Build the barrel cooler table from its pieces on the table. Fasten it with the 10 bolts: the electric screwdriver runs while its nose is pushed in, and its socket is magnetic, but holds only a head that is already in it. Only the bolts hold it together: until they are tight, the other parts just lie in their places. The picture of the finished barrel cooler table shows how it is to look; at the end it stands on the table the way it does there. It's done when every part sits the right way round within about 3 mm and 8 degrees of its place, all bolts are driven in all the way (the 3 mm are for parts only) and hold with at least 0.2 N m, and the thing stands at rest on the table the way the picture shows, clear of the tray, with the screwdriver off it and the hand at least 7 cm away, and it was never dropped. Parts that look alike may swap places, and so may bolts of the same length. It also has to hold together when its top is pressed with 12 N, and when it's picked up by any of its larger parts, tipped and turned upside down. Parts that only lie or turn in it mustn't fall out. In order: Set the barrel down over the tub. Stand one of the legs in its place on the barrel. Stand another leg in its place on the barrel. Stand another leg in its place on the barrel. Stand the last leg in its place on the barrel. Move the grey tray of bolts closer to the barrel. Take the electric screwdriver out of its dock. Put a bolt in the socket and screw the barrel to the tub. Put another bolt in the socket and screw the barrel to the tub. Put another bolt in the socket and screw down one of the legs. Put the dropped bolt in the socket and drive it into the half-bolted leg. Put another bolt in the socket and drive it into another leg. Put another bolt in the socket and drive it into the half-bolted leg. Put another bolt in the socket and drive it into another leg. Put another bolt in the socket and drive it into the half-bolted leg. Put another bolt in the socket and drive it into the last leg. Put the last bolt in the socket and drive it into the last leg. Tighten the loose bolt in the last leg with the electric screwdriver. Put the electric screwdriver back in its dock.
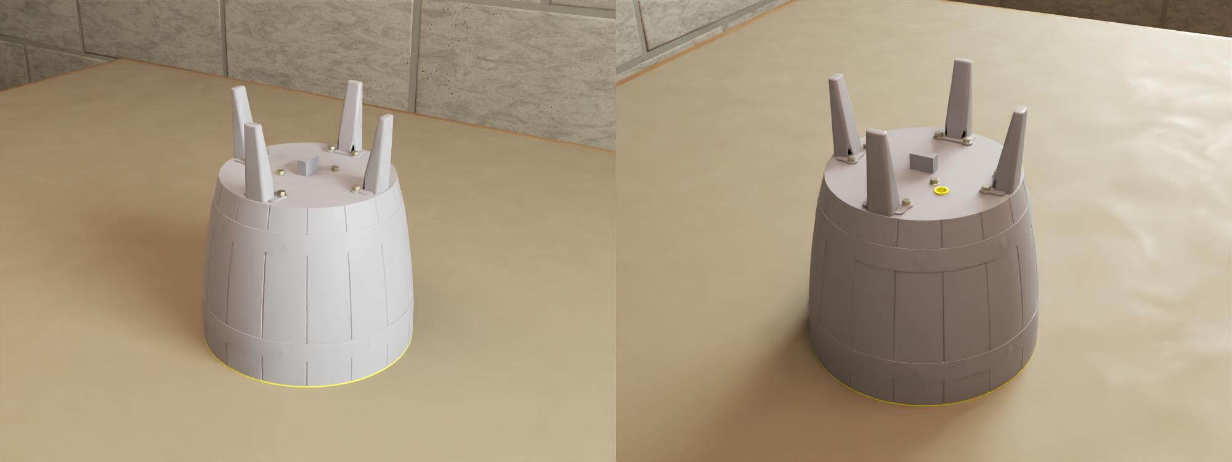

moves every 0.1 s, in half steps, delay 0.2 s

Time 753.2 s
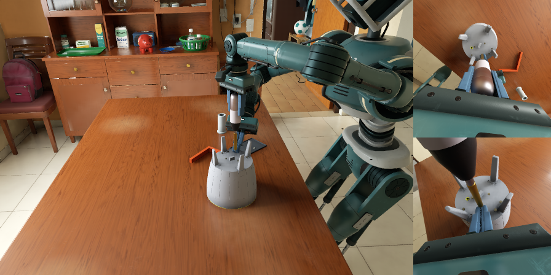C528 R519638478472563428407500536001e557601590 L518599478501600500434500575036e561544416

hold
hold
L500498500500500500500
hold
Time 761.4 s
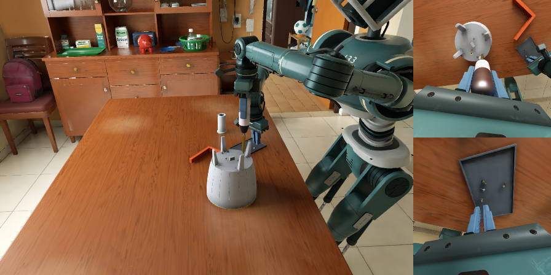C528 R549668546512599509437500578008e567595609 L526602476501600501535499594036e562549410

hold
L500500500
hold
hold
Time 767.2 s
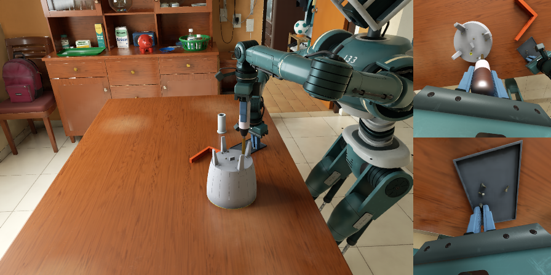C528 R549674546512599510437500578008e567598608 L526605477500600500535500594036e561550410

hold
hold
L500508500
hold
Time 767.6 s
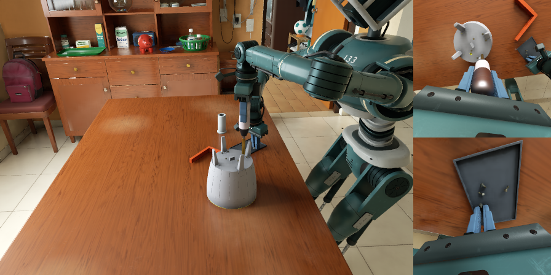C528 R549674546512599509437500578008e567598608 L526605476500600500535499594036e561550410

hold
hold
hold
hold
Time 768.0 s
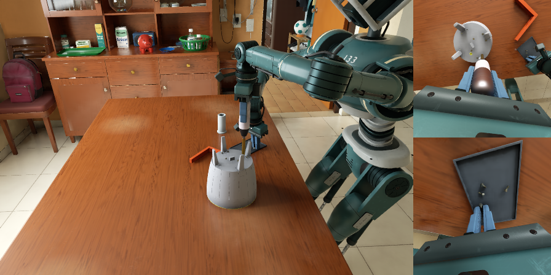C528 R549674546512599509437500578008e567598608 L526605476500600501535499594036e561550410

L498508500
hold
hold
hold
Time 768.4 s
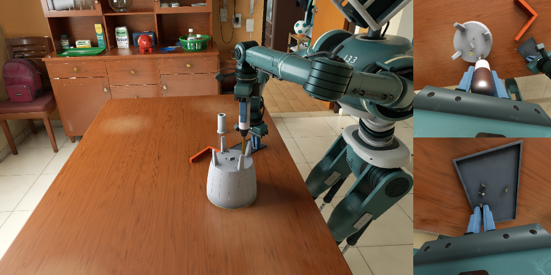C528 R549674546512599509437500578008e567598608 L526605476501600501535499594036e561550410

L500508500
hold
L500508500
hold
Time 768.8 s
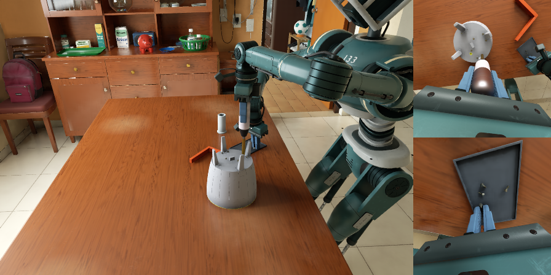C528 R549674546512599509437500578008e567598608 L526605476501600501534499594036e561550410

hold
hold
L500510500
hold
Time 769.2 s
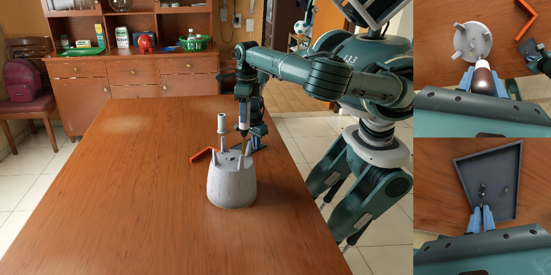C528 R549674546512599509437500578008e567598608 L526605476500600501535499594036e561550410

hold
hold
hold
hold
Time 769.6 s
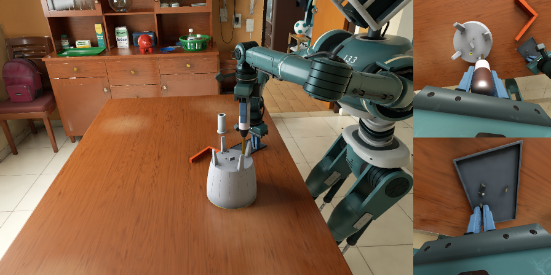C528 R549674546512599509437500578008e567598608 L526605476500600501535499594036e561550410

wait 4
L500504500
L500500500
L500498500
L500498500
hold
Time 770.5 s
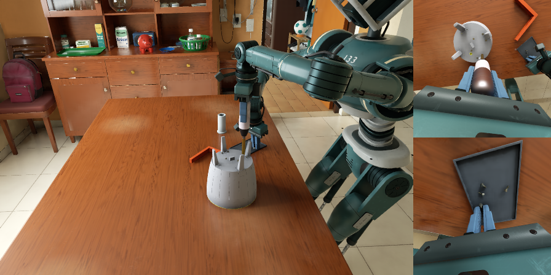C528 R549674546512599509437500578008e567598608 L526605476500600501535499594036e561550410

hold
L500500500
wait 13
R500504500500500500493
hold
hold
hold
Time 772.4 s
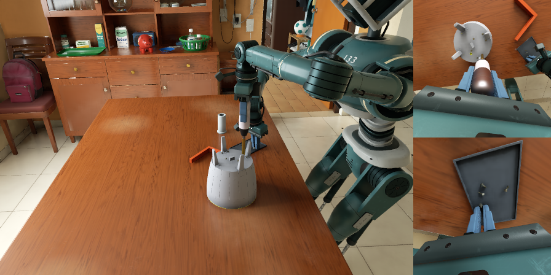C528 R548674546512599510437500578005e567598608 L526605476500600501535499594036e561550410

hold
hold
hold
hold
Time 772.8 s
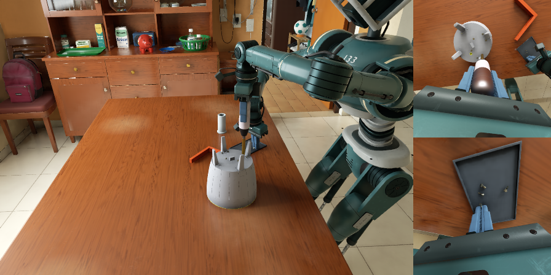C528 R548674546512599510437500578002e567598608 L526605476500600501535499594036e561550410

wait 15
R502494498
R502482498
R496464493498500502500
R491452486493496508500
R480446465483490518500
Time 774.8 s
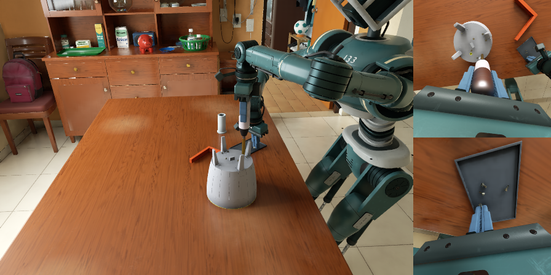C528 R549671546512599509437500578002e567596609 L526605476500600501535499594036e561550410

R469448441472484531500e500480510
R462448426465480536500
R463450422461478537500
R463448422459478537500
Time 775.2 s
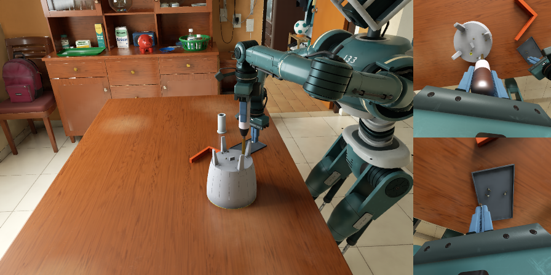C528 R545662539499600499432500574002e567593610 L526605476500600501535499594036e561550410

R465448422459478536500
R464444420456478532500
R462444420455478530500
R464442420453478530500e504510501
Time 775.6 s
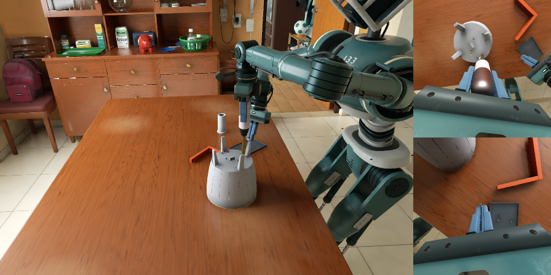C528 R537651523476592469421500562002e569593612 L526605476500600501535499594036e561550410

R464442420453478529500 Le500494502
R469442423453478527500
R472446426452480523500
R475460432461484517500
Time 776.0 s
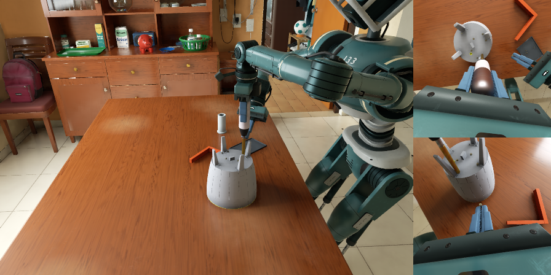C528 R528637504465566434411500546002e569596611 L526605476500600501535499594036e561550410

R476478438472488512500
R478496445483494508500
R482512453
R485520460
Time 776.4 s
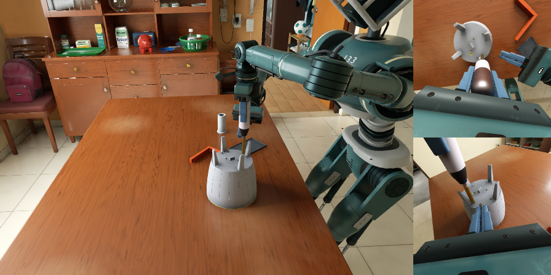C528 R523630490467543416407499536002e566600605 L526605476500600501535499594036e561550410

R486522464e482514463
R490520472
R494518481
R496518491
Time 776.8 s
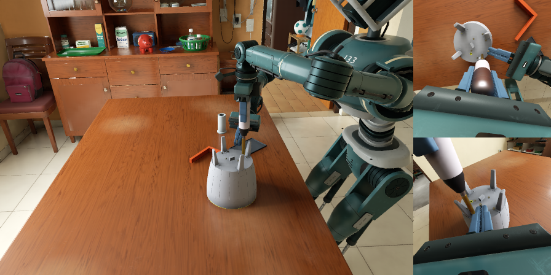C528 R520634481467542415407500536002e563604598 L526605476500600501535499594036e561550410

R497516495
R498512498
R500510500
R500506500
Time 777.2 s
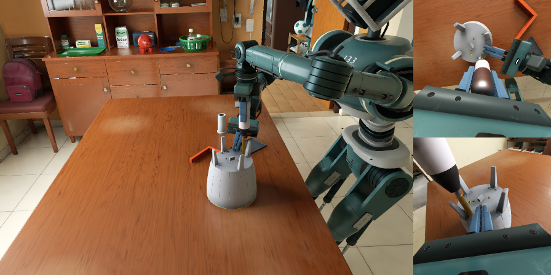C528 R519637479467542416407500537002e562606596 L526605476500600501535499594036e561550410

R500508500
hold
R500510500
hold
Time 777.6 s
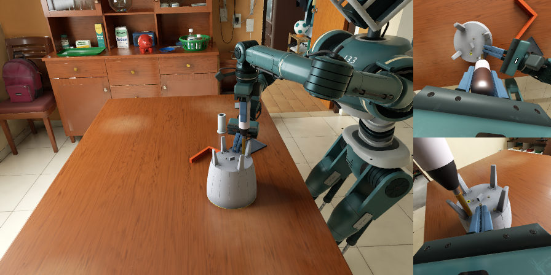C528 R519637479466541415407500537002e563606596 L526605476500600501535499594036e561550410

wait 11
L500498500
L498492500
L500484498
L500474492
L503472485
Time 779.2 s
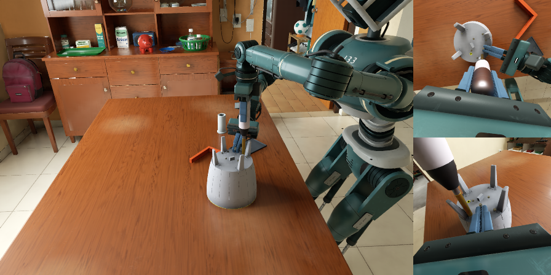C528 R519637479467541415407500536002e563606596 L526604476501600501535499594036e561549410

L511486475
L515502472
L510512481
L503516493
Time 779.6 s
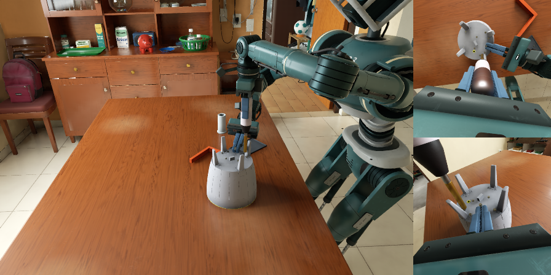C528 R519637479466541415407499536002e563606596 L528601472500600501535499594036e564549406

L500512500
L500506500
L500502500
L500502500
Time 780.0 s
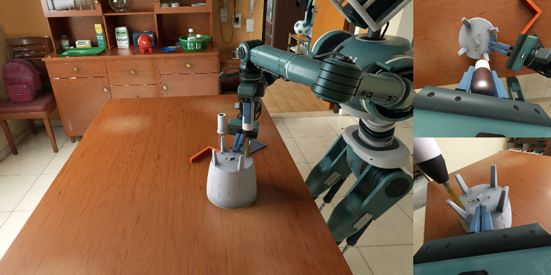C528 R519637479466541415407499536002e563606596 L528603471501600501535499594036e564550405

hold
hold
hold
hold
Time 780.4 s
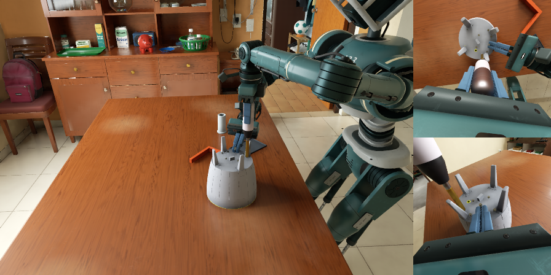C528 R519637479466541415407499536002e563606596 L528604471500600501535499594036e564550405

hold
hold
hold
hold
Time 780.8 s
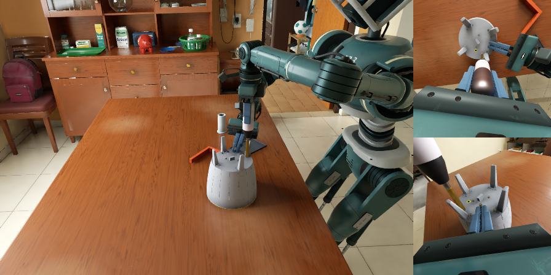C528 R519637479466541415407499537002e563606596 L528604471500600501535499594036e564550405

hold
hold
hold
hold
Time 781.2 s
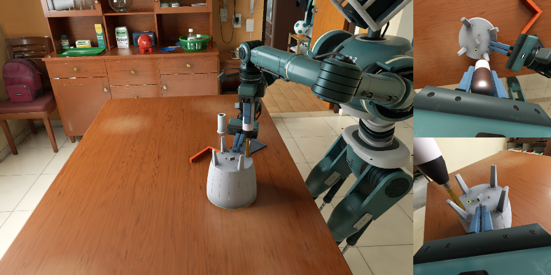C528 R519637479466541415407499537002e563606596 L528604471500600501535499594036e564550405

hold
hold
L498502498
hold
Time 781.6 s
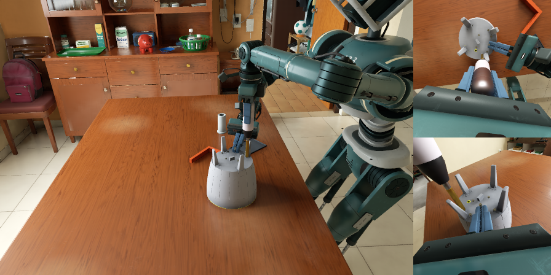C528 R519637479466541415407499537002e563606596 L528604471500600501535499594036e564550405

L495502497
hold
L497500497
L500500498498500500500
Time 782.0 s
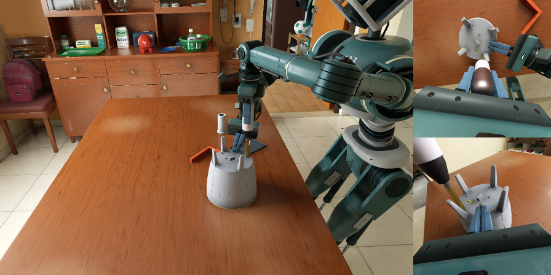C528 R519637479466541415407499537002e563606596 L528604471501600501535499594036e564550405

L500500500
hold
hold
hold
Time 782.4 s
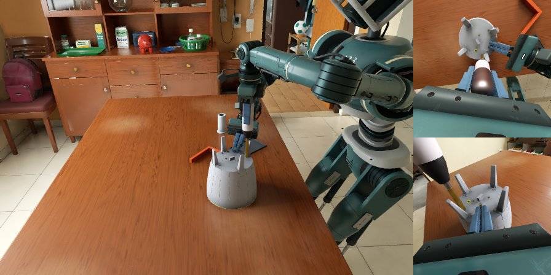C528 R519637479466541415407499537002e563606596 L528604471501600501535499594036e564550405

hold
hold
hold
hold
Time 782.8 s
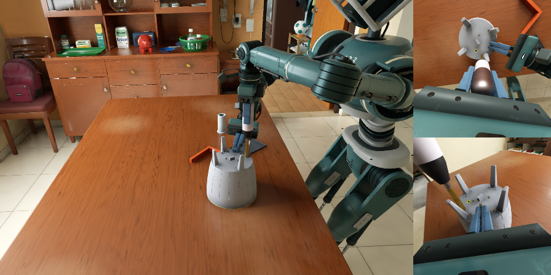C528 R519637479466541415407499537002e563606596 L528604471501600501535499594036e564550405

hold
hold
hold
hold
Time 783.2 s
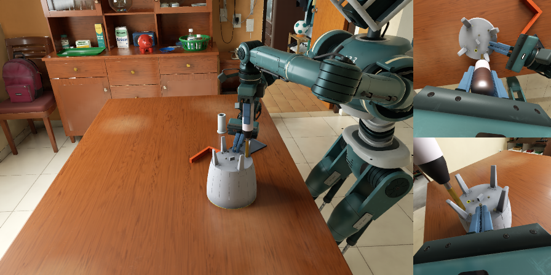C528 R519637479466541415407499537002e563606596 L528604471501600501535499594036e564550405

hold
hold
L498502498
L498504498
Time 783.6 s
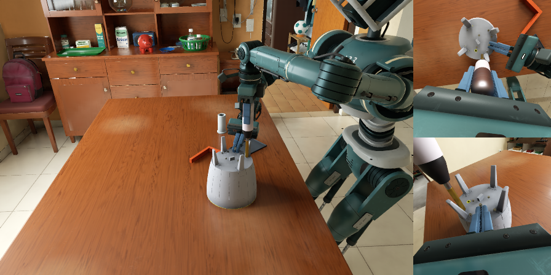C528 R519637479466541415407499537002e563606596 L528604471501600501535499594036e564550405

L498508498
L500512498
hold
L500508498
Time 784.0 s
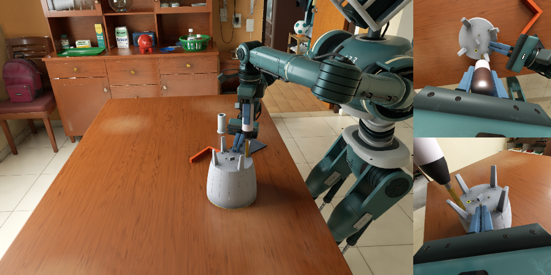C528 R519637479466541415407499537002e563606596 L528604471501600501535499594036e564550405

L498508498
L498510498
hold
L498508500
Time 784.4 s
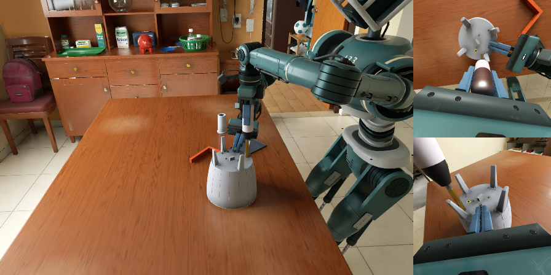C528 R519637479466541415407499537002e563607596 L528605471501600501535499594036e564551405

hold
L500508498
L500508498
hold
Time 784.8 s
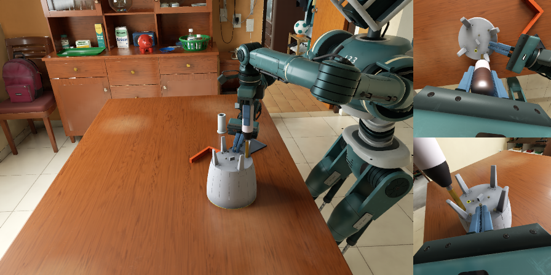C528 R519637479466541415407499537002e563607596 L528605471501600500535499594036e564551405

hold
hold
hold
L500508498
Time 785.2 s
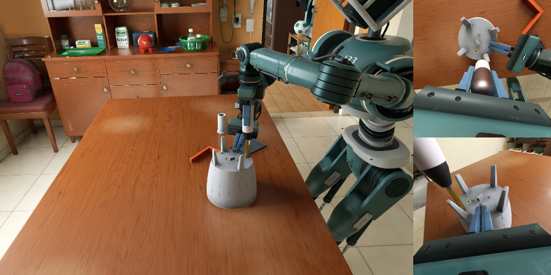C528 R519637479466541415407499537002e563607596 L528605471501600501535499594036e564551405

hold
hold
L500508498
hold
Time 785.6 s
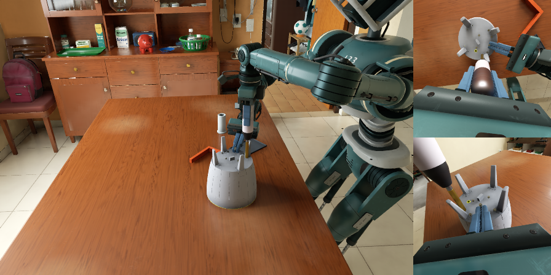C528 R519637479466541415407499537002e563607596 L528605471501600501534499594036e564551405

hold
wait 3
L500504500
L500500500
L500498500
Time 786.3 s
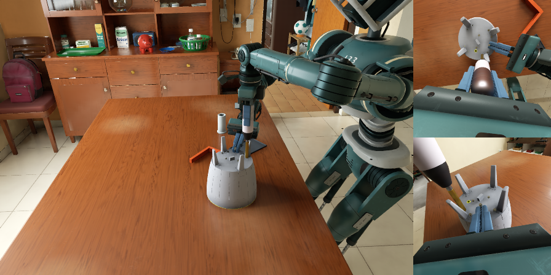C528 R519637479466541415407499537002e563607596 L528605471501600501535499594036e564551405

L500498498
hold
hold
hold
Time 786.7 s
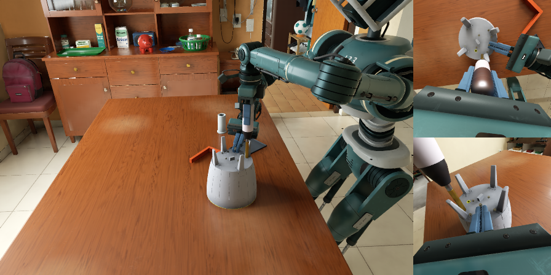C528 R519637479466541415407499537002e563607596 L528605471501600501535499594036e564551405

hold
hold
hold
hold
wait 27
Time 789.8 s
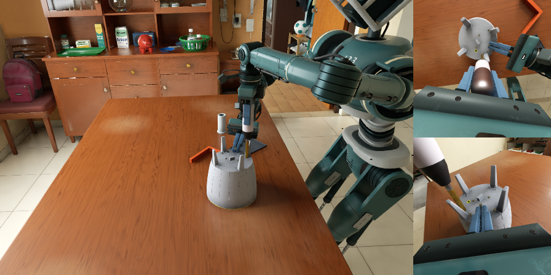C528 R519637479466541415407499537002e563606596 L528605471500600501535499594036e564551405

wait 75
L498496498
L498488498
L498472498
L496456499
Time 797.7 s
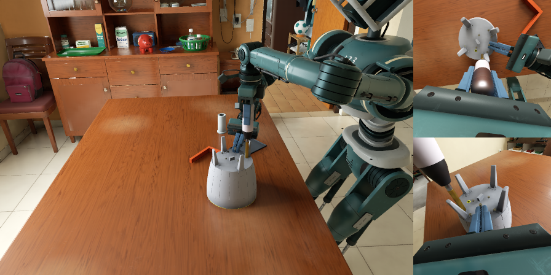C528 R519637479466541415407499536002e563607596 L528604471501600501535499594036e564551405

L486458509
L474466520
L464480530
L462492533e481490543
